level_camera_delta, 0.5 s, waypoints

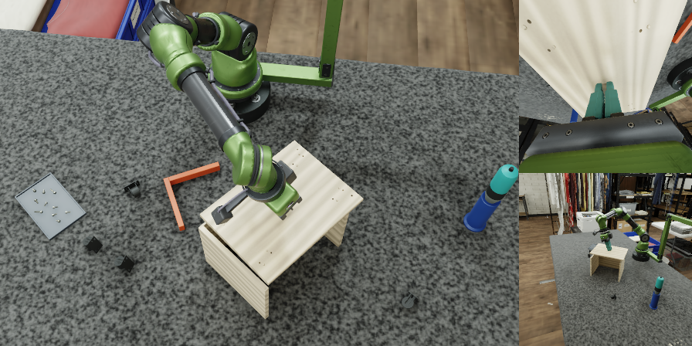R 29 887 487, 22 95 23, -69 -2 73, 7. Camera 1108, -1 85 53, 100 1 0

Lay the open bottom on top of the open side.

R485523495500497497493
